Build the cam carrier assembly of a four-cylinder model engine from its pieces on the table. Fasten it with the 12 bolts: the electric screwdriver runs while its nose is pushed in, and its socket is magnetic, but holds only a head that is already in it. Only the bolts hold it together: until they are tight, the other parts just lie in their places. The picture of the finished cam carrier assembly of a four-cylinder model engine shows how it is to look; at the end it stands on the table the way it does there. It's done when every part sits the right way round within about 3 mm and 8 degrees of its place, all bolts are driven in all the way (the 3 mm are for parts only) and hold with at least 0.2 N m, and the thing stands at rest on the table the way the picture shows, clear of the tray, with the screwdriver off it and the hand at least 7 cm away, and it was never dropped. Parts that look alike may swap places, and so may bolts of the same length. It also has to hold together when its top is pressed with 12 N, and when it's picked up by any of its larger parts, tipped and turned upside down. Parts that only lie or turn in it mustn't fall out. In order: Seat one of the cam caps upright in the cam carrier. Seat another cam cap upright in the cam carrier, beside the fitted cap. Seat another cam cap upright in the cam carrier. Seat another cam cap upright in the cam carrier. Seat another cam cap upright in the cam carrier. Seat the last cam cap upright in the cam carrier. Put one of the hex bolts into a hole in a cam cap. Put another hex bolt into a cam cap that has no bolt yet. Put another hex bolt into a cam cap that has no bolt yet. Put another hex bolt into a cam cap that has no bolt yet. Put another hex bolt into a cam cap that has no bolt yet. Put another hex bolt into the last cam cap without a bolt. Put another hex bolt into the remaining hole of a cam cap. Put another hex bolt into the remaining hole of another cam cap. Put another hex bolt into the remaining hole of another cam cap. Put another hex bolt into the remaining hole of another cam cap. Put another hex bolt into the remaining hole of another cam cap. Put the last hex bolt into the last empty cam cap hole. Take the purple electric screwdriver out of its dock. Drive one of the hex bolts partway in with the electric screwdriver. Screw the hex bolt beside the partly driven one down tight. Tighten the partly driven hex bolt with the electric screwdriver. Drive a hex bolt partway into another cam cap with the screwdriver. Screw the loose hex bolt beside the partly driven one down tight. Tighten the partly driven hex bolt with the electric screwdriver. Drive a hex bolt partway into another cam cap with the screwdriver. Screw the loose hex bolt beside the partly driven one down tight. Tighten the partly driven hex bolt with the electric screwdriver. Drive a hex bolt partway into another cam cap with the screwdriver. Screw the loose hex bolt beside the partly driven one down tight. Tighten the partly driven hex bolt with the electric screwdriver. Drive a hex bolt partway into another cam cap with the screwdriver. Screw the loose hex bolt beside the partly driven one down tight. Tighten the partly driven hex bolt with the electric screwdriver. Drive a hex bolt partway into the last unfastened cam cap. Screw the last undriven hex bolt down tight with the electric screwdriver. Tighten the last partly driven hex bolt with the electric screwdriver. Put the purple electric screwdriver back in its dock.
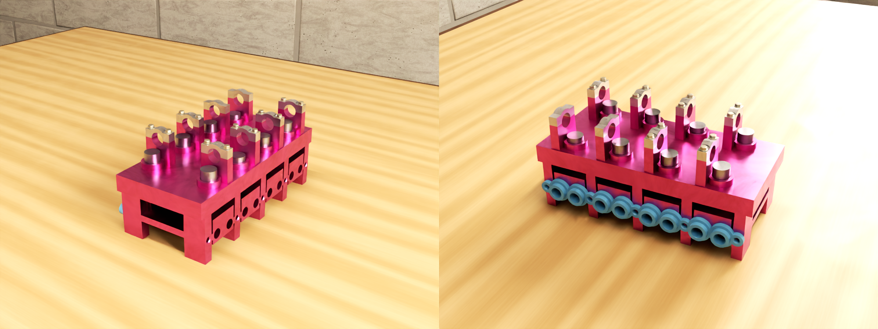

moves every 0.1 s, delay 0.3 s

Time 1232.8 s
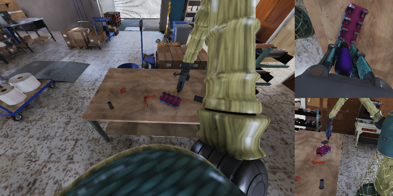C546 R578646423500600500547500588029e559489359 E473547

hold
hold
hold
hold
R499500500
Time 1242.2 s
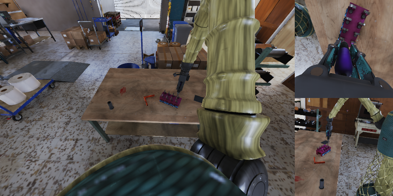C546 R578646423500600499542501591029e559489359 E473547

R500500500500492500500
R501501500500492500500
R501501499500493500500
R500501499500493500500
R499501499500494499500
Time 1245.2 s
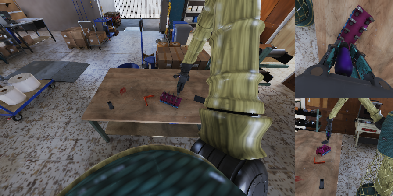C546 R578648424501600500521500598029e564490359 E473547

hold
hold
Re474504506
hold
hold
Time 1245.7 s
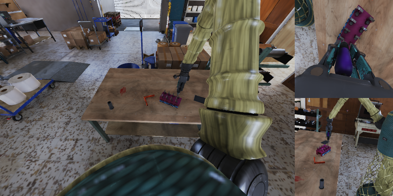C546 R578648424500600500521500598029e564490359 E473547

hold
hold
hold
hold
R499503499
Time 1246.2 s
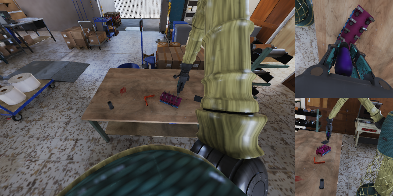C546 R578648424500600500521500598029e557490361 E473547

R499504499
hold
R500504500
hold
R499504500
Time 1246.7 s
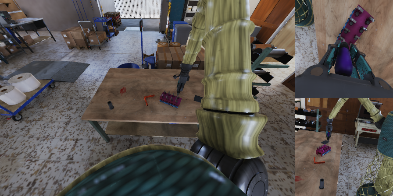C546 R578649424501600500521500598029e557491361 E473547

hold
R499504499
hold
R500505500
hold
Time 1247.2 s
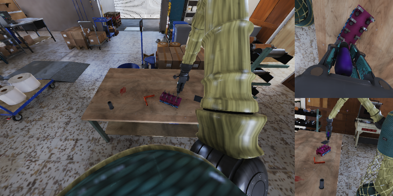C546 R578649424501600500521500598029e557491361 E473547

hold
hold
hold
hold
hold
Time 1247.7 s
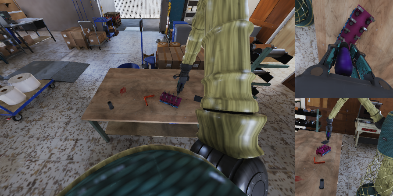C546 R578649424501600499521500598029e557491361 E473547

R500505499
hold
hold
hold
R499505500
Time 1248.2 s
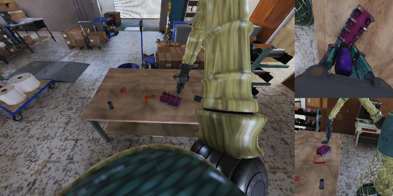C546 R578649424500600500521500598029e558491361 E473547

hold
hold
hold
R500505500500501501500
hold
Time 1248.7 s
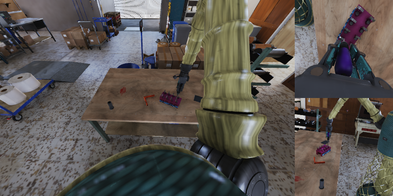C546 R578650424501600500520500598029e557491362 E473547

hold
hold
hold
hold
hold
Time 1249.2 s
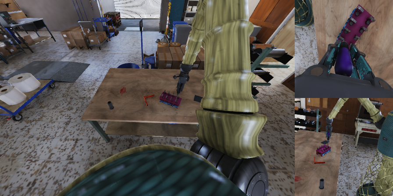C546 R578650424501600499521500598029e557491362 E473547

hold
hold
hold
Re464509508
hold
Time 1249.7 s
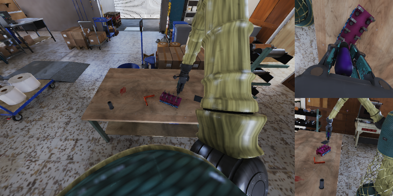C546 R578650424501600500521500598029e557491362 E473547

hold
hold
R501505499
hold
hold
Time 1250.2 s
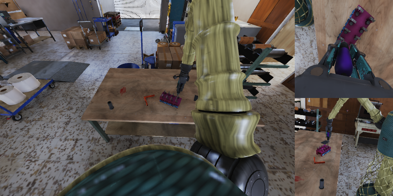C546 R578650424501600499521500598029e548493363 E473547

hold
hold
hold
hold
hold
